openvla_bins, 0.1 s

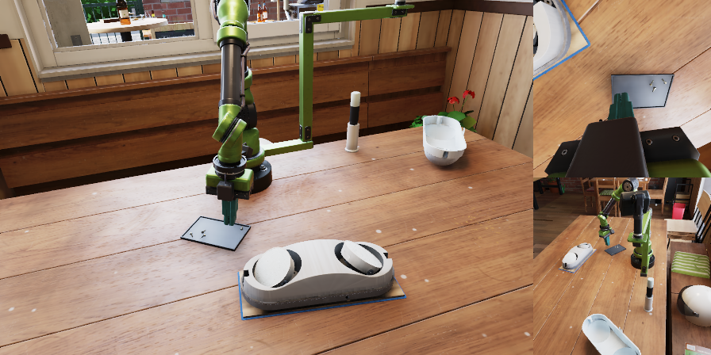R -84 93 835, -5 86 52, -98 -13 12, 1. Camera 556, -5 -87 -49

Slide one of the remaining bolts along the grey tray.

134 130 136 126 139 129 0
